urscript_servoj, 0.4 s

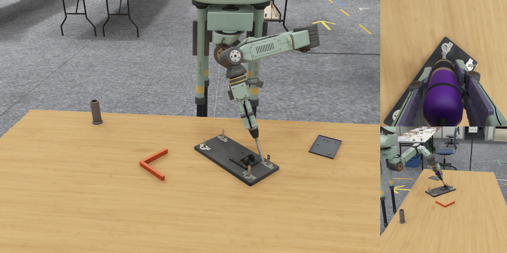R joints -69 108 82 129 -82 -92 36, 668 92 154, 33 34 -88, 94 -18 29, 36. Torso joints 618. Base. Camera 1822 -5 788, -86 -10 -50, -10 99 -1
servoj([-1.2057, 1.8907, 1.4327, 2.2559, -1.4271, -1.6134, 0.6318])
rq_move(179)
set_torso([0.618])
set_base([0.000, 0.000, 0.0000])

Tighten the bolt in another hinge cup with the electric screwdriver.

servoj([-1.2046, 1.8956, 1.4268, 2.2579, -1.4299, -1.6182, 0.6324])
rq_move(213)
set_base([0.000, 0.000, -0.0001])
